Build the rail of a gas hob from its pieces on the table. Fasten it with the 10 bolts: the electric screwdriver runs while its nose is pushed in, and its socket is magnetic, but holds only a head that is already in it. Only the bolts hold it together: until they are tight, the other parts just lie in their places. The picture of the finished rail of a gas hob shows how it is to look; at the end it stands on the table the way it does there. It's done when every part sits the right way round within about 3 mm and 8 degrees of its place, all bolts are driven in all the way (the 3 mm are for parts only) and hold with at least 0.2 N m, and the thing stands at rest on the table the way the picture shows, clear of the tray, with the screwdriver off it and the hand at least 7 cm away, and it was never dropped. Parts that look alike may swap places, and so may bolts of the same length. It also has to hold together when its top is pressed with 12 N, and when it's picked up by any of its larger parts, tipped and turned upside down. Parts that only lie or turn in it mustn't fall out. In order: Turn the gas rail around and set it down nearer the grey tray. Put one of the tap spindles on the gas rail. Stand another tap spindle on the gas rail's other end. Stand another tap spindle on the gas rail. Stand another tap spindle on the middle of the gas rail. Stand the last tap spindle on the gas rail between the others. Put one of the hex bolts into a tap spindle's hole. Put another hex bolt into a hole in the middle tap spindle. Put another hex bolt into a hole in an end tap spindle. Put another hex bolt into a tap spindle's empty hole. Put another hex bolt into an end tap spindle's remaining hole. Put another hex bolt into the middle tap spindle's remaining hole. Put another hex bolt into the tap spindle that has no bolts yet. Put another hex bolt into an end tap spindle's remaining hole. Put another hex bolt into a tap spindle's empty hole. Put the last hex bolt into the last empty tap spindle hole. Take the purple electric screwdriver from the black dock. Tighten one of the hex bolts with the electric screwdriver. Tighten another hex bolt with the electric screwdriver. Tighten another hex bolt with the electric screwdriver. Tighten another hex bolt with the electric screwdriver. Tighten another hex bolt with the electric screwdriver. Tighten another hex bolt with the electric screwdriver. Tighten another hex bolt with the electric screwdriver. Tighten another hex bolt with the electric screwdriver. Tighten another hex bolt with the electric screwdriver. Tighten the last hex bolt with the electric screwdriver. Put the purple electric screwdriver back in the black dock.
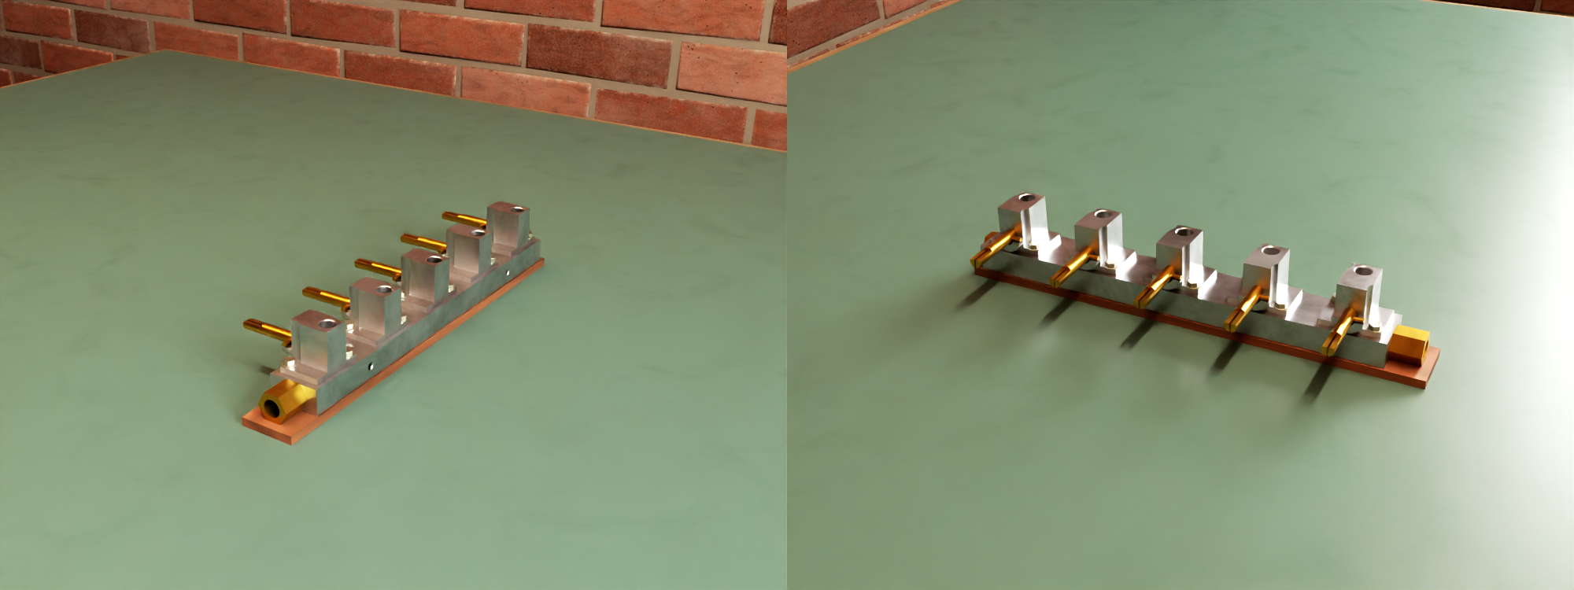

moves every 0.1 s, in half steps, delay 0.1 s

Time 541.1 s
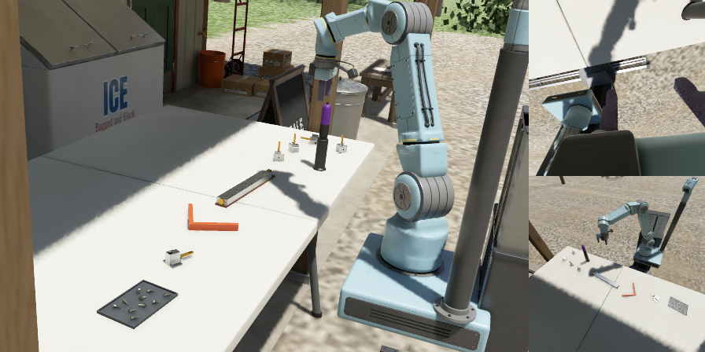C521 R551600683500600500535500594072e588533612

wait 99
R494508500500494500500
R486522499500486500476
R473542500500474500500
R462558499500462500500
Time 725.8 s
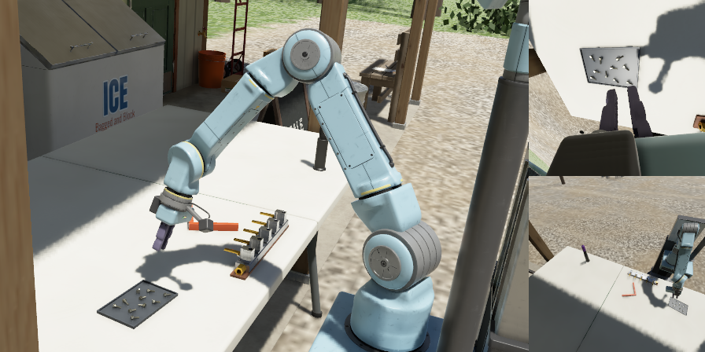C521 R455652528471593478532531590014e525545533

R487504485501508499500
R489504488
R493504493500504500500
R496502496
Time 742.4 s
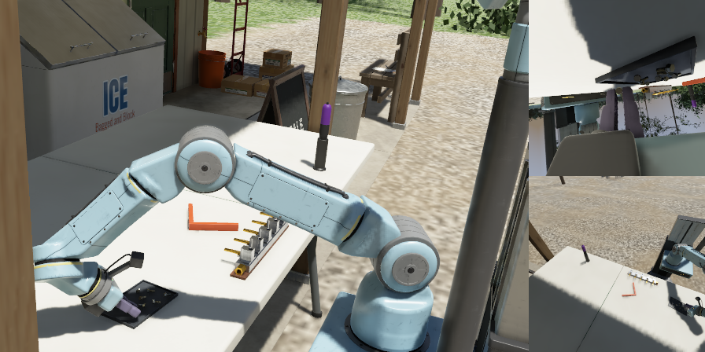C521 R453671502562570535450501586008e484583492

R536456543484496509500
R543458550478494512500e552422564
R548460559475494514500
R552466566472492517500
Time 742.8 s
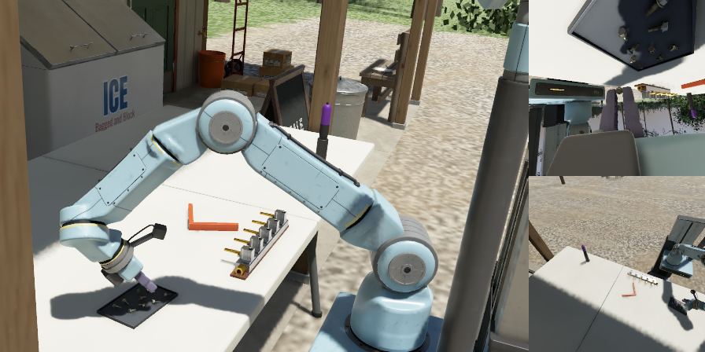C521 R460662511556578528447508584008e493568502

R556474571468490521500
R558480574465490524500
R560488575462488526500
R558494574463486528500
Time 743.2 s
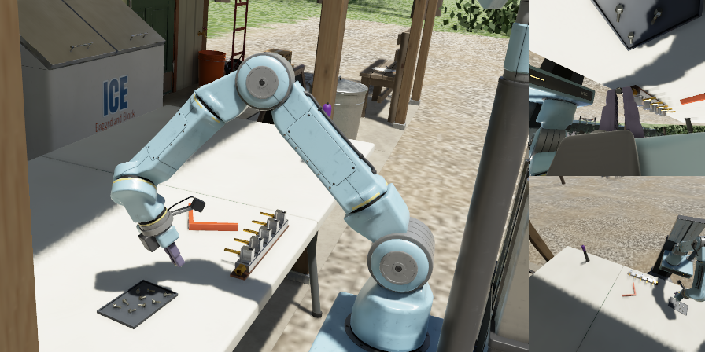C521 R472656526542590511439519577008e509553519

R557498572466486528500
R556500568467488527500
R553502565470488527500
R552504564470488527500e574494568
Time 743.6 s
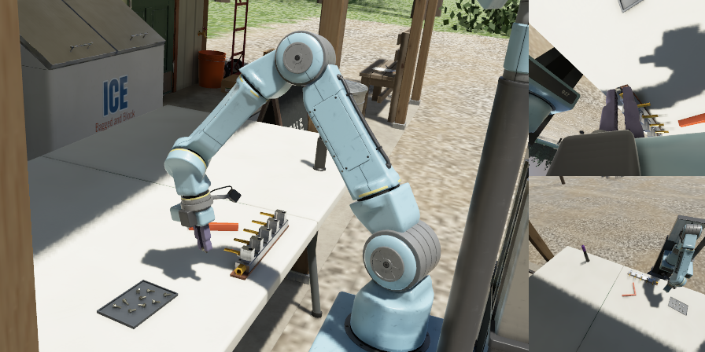C521 R484655542522597490427524564008e527545535

R553502562472488528500
R555502564472488528500
R552500564473488527500
R556506568474490528500
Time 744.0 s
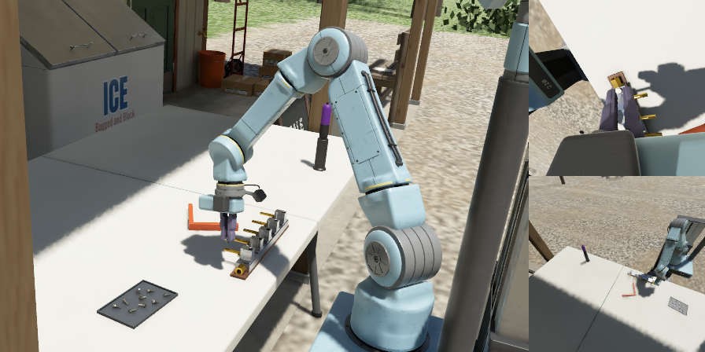C521 R496655555504595470417520552008e544546550

R560512573474490531500
R559516571476490530500
R552516566480490526500
R547520558485492522500
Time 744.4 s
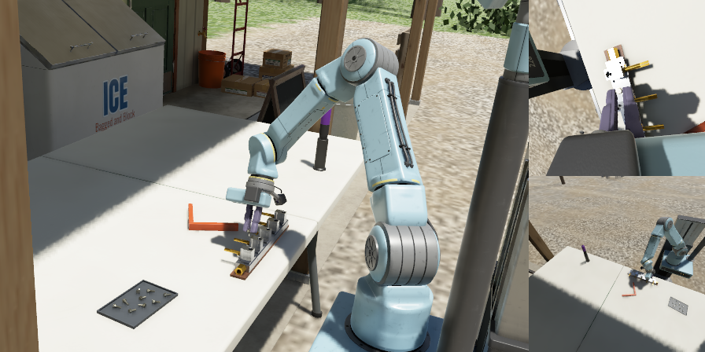C521 R508657571487587453410509543008e563553567

R537524547486494518500
R523528525492498510500
R510532508497500503500
R500528497
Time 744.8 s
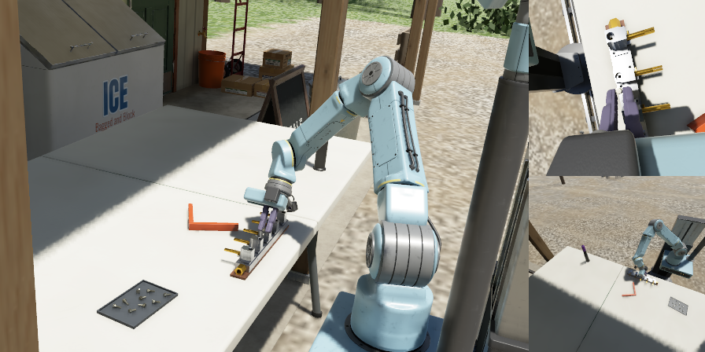C521 R516662580478580444408501538008e574563577

R497520497
R499512496
R500510497501500501500
R499506499
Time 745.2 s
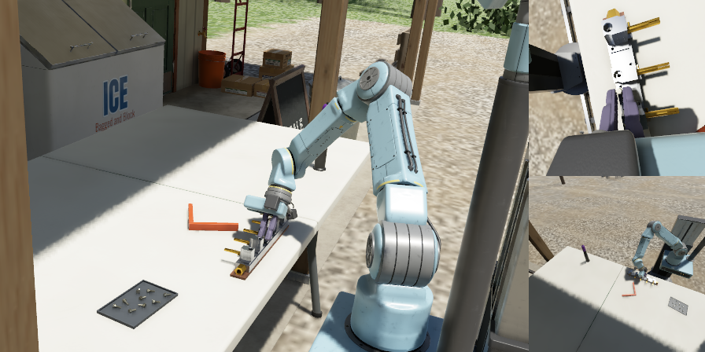C521 R516667580478580444408501538008e574566579

hold
hold
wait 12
R500502500
R501504499
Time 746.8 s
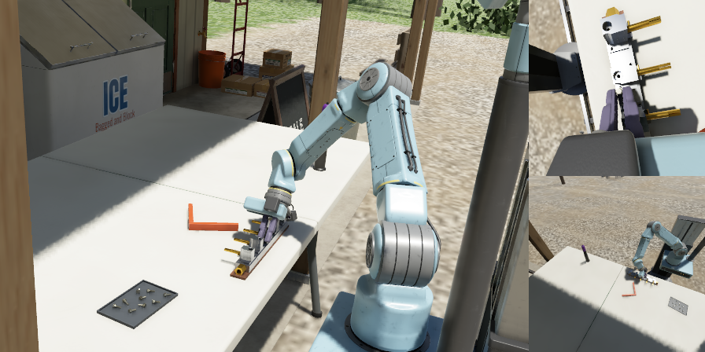C521 R516668580477580444408501538008e574566580

R500506497
R500508497
R500508500
hold
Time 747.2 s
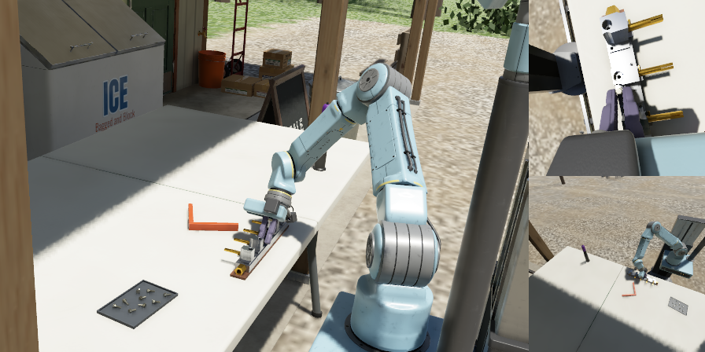C521 R516669579477580444408501538008e574567580

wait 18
R503502500
R500502500
R499502499
R497502500
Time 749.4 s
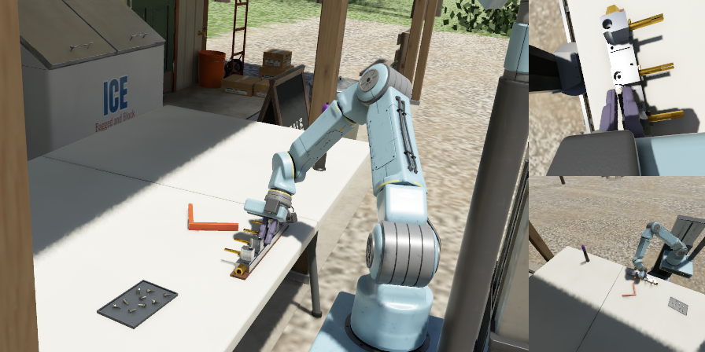C521 R516669579477580444408501538008e574567580

R499502501
hold
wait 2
R500502500
hold
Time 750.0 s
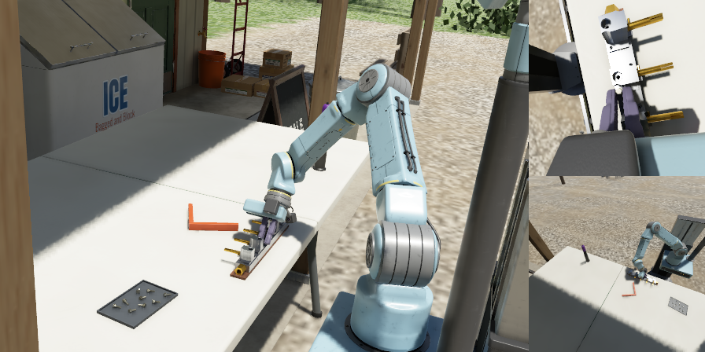C521 R515669579477580444408501538008e574567580

R500502500
R500504500
hold
R500504500
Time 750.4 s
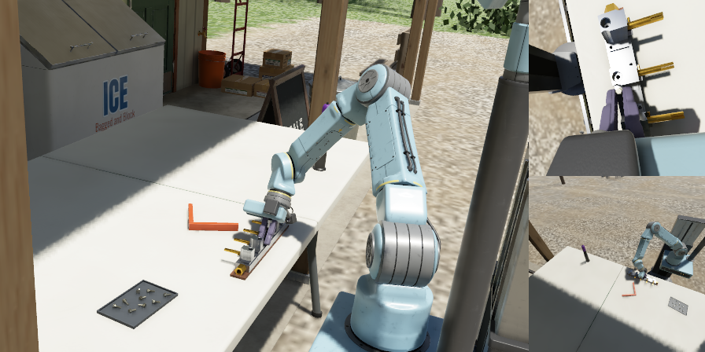C521 R515670579477580444408501538008e573568580

R500502500501500499500
R500504500
hold
R501504501501500499500
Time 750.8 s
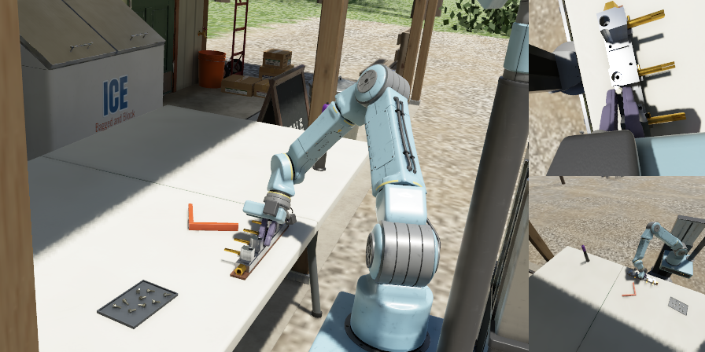C521 R515670579478580445408501538008e573568581

hold
R501504501
hold
R500504500501500499500
hold
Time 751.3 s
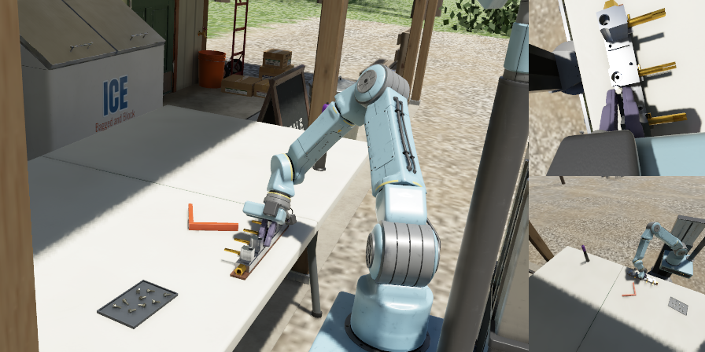C521 R515671579478581445408501538008e573568580

R500502500
R500502500503500500500
hold
hold
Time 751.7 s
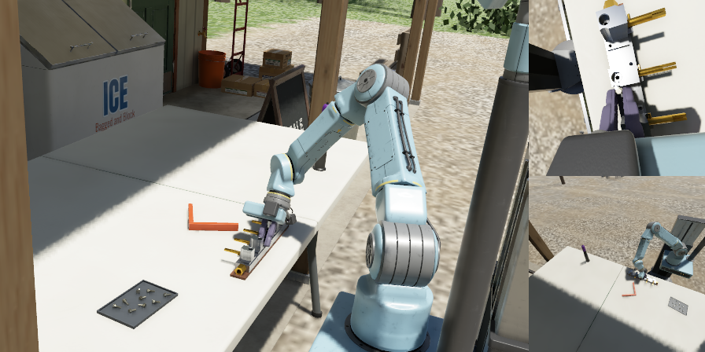C521 R515671579478581446408501538008e573567580

R500500500
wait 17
R500500500503500500500
R500500500510500499500
R500500500511500498500
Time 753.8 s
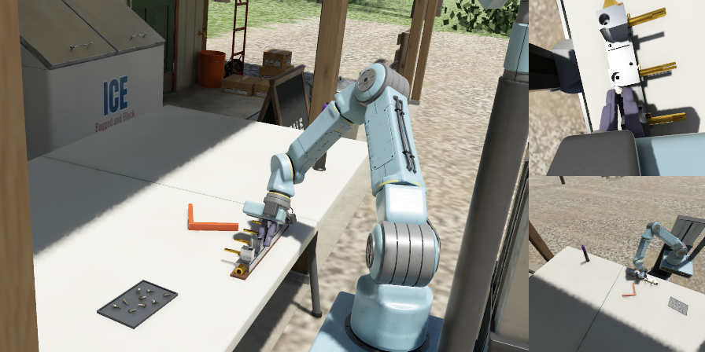C521 R515671579478582447408500538008e573567580

R500500500507500499500
hold
hold
R500500500500500500514
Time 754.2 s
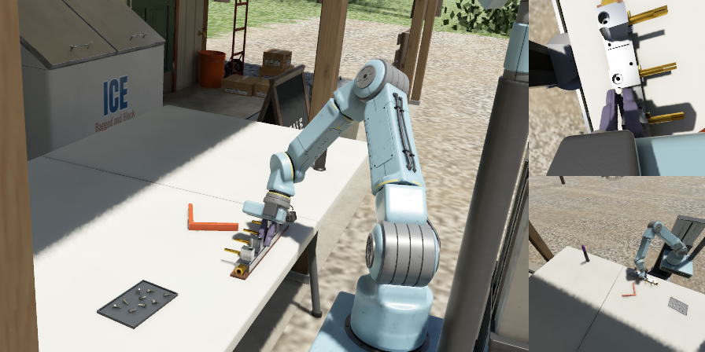C521 R515671579479585452408499538008e572565578

hold
hold
R500500500500500500492
hold
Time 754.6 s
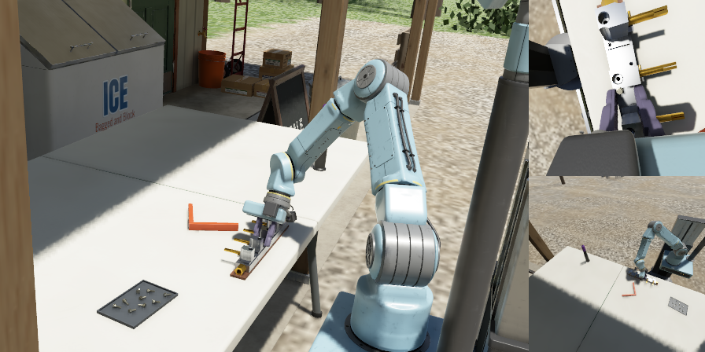C521 R515671579479585451408499538022e572565578

hold
R503500500
R504500499
R504500499
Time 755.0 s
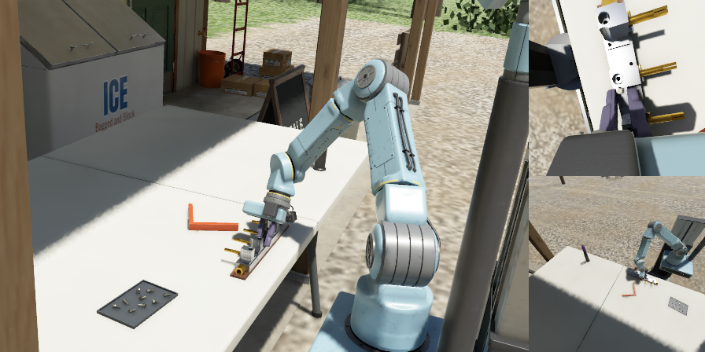C521 R516671579479585451408499538014e572564578

hold
hold
hold
hold
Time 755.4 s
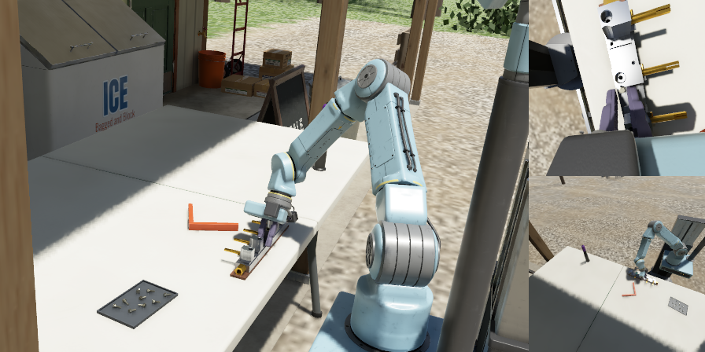C521 R516671579479585452408499538014e572564578

hold
hold
hold
hold
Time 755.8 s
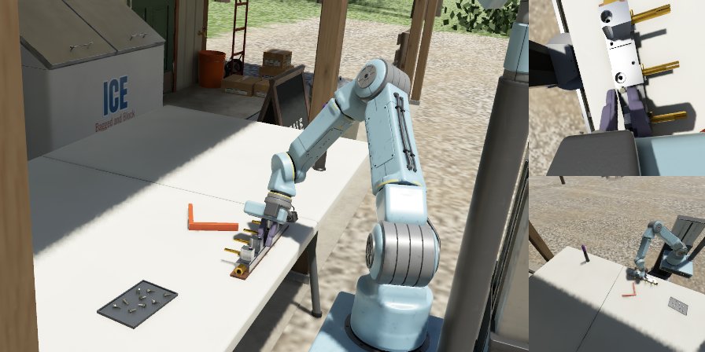C521 R516671579479585452408499538014e572564578

hold
hold
hold
hold
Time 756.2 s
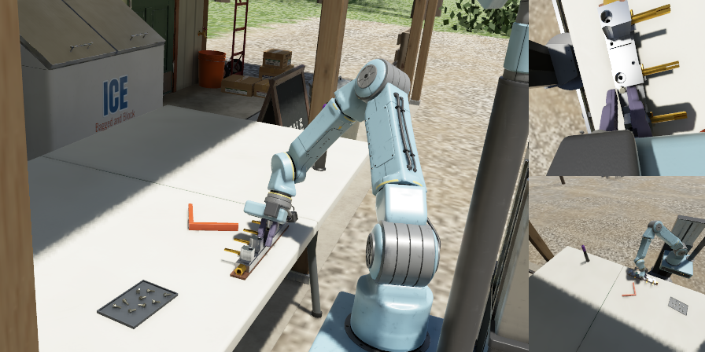C521 R516671579479585451408499538014e572564578

hold
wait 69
R501498501
R503486506
R504474510
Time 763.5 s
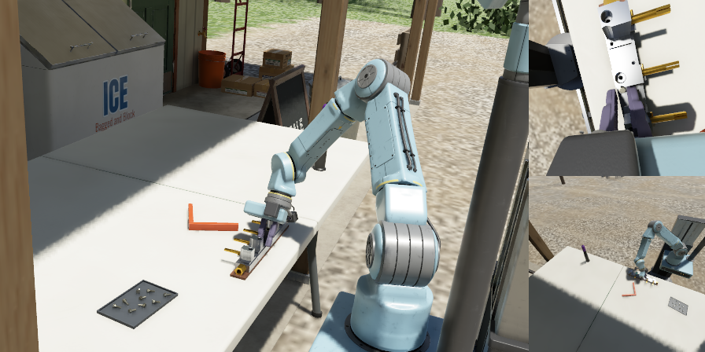C521 R516670579479585451408499538014e572564577

R502466511501500499500
R498464507502502496500
R488470489505504490500
R475478472509506484500
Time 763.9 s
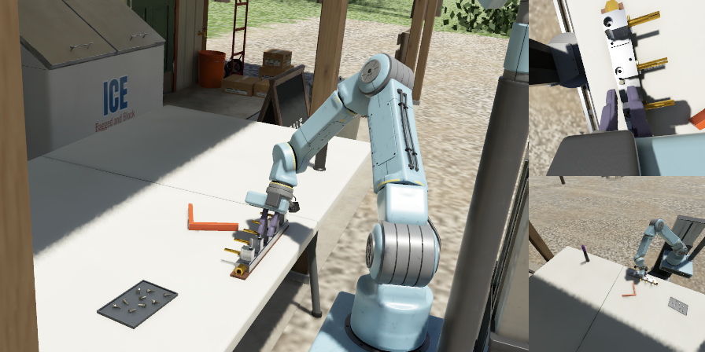C521 R517664581480586452408500539014e573560574

R460478455515508478500
R455478449518510473500
R452482446521512470500
R451488445523512469500e416468433
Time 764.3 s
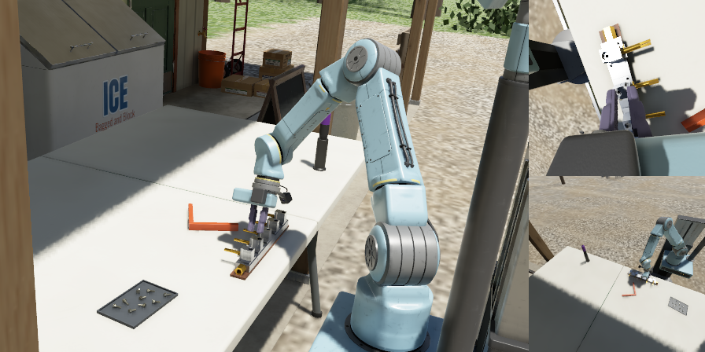C521 R509659573491592462411510545014e560551564

R452494446527514467500
R455498449527514467500e418488436
R453498448530514468500e426498448
R446500443533516465500e423510456
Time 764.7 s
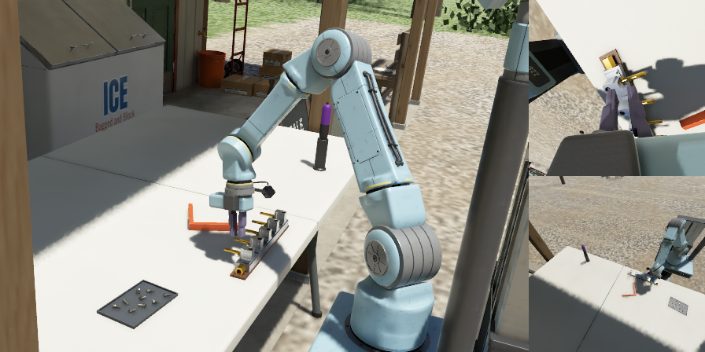C521 R499657561511597480420521556014e542546549

R442500439537518464500e415520456
R445500442539518465500
R448500442540516467500
R445504439541516468500
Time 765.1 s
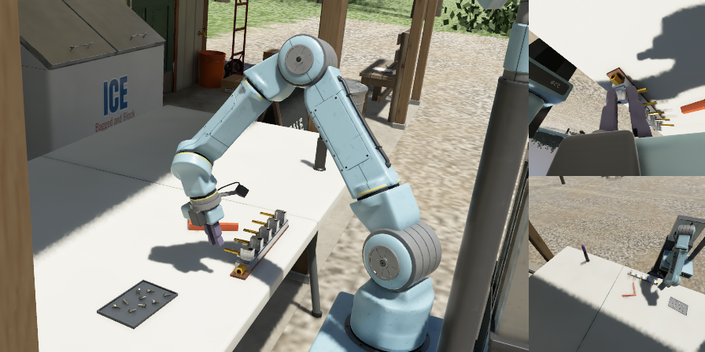C521 R487657549535594503434523572014e524549539

R443512433543516470500
R440524433540514472500
R440534436537510475500
R448538445531508480500
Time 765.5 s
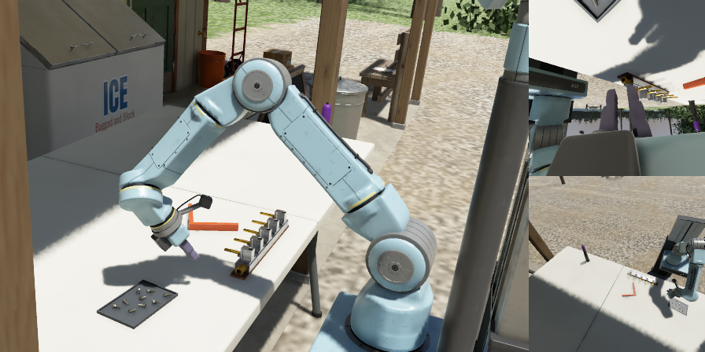C521 R473661533558577526448510585014e498565518

R459538454523506484500
R475534472515504489500
R487530485509502495500
R492524494504500499500
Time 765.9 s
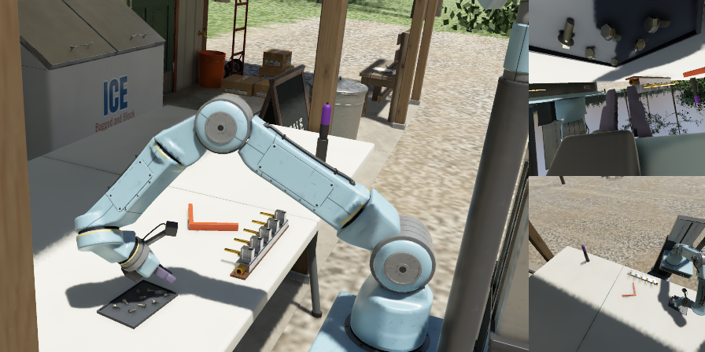C521 R466667525567566535453502588014e489575510

R496520498501500499500
R499514499
R500510500
hold
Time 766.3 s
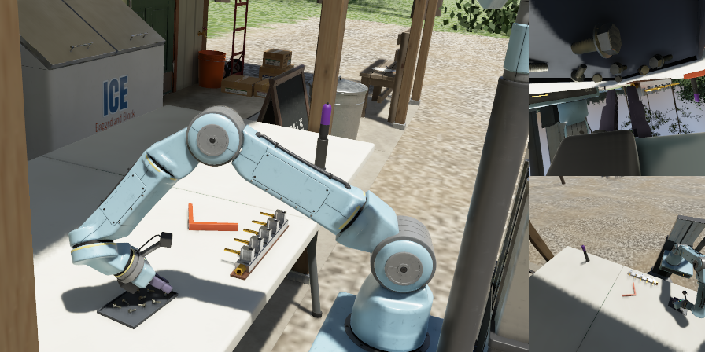C521 R465672524568564536453500588014e486580509

R500502500
hold
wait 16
R500508500
R499514499500502500500
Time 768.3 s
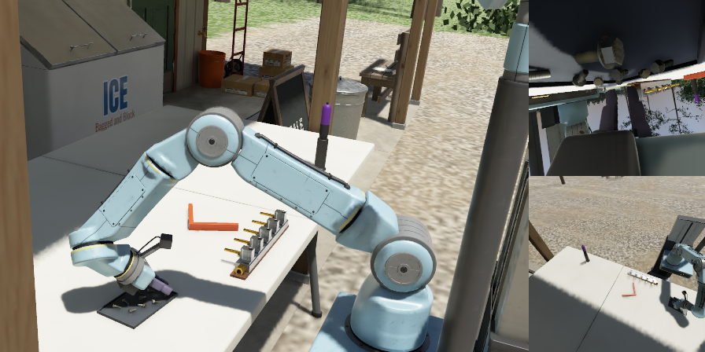C521 R465673524568564536453500588014e486580509

R497514500e495512510
R497510503
hold
hold
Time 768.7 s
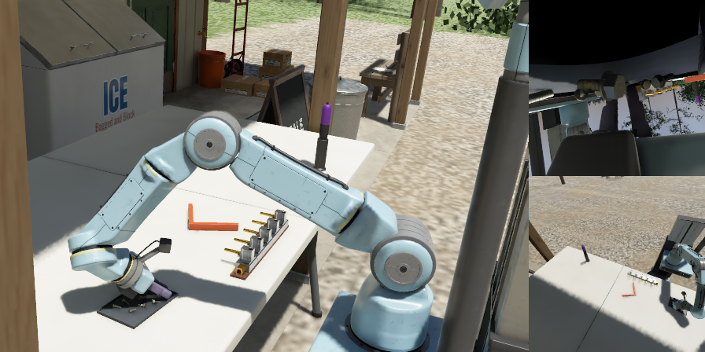C521 R464675524568564535454501589014e485582510

R500500500500500500486
hold
hold
hold
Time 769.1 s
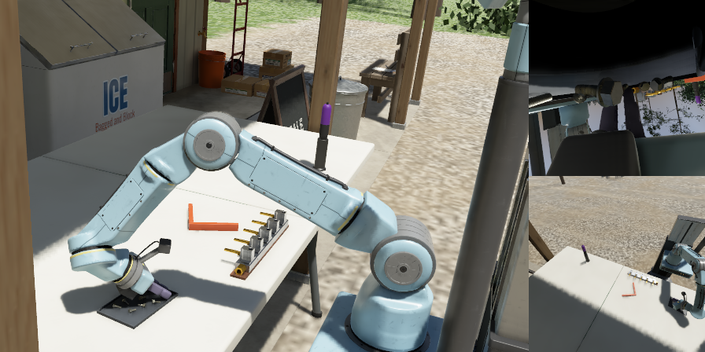C521 R464675524568564535454500589008e485583510

hold
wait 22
R500498500
R501484501
R504468504499500501500
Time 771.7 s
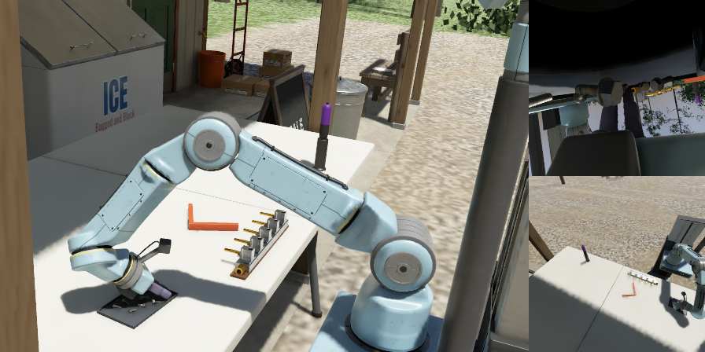C521 R464675524568564535454501589008e485582510

R513456515493500504500
R524452527487498506500
R533450540481496509500
R538452552478496512500
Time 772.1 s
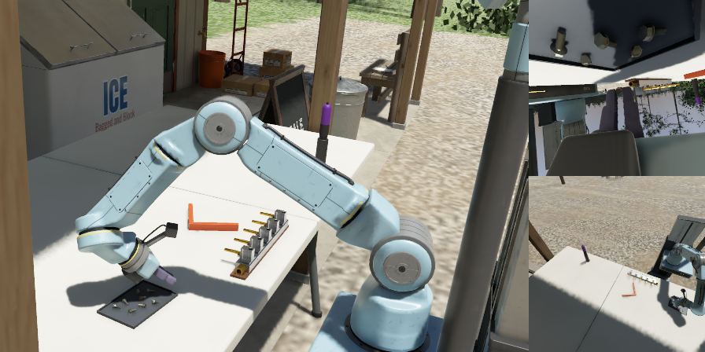C521 R468665528565569532452505588008e493570516

R545454559472496514500
R552460564469492517500
R557470570465490521500
R561478574460490525500
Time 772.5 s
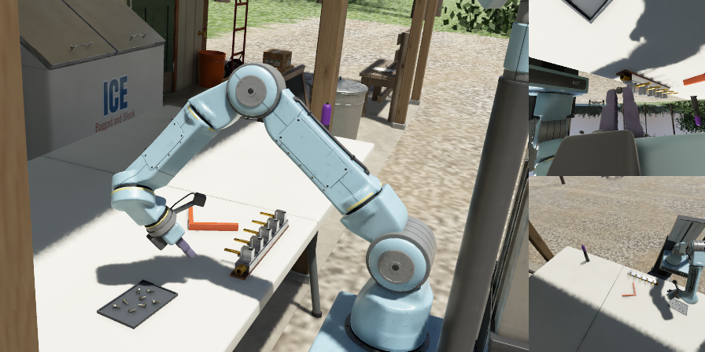C521 R477657540557579521448516584008e505559526

R561490574457488527500
R560496573456486529500
R557498572459486529500
R557498572460488530500
